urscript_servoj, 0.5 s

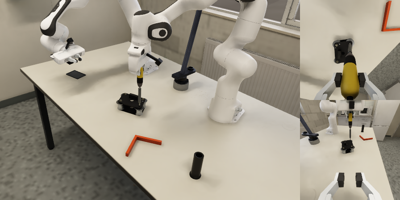R joints -39 28 19 117 47 95 33, 528 -360 204, -26 94 -22, 96 27 0, 22. L joints 19 -11 20 141 5 49 -27, 411 69 264, 0 0 -100, 89 46 0, 31. Camera 1164 944 818, -58 -62 -53, -74 67 4
servoj([-0.6794, 0.4819, 0.3236, 2.0426, 0.8209, 1.6592, 0.5762]) # right
rq_move(186) # right
servoj([0.3304, -0.1963, 0.3576, 2.4655, 0.0928, 0.8620, -0.4711]) # left
rq_move(156) # left

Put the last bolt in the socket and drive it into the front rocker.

servoj([0.3299, -0.1883, 0.3590, 2.4708, 0.0903, 0.8486, -0.4687]) # left
rq_move(255) # left
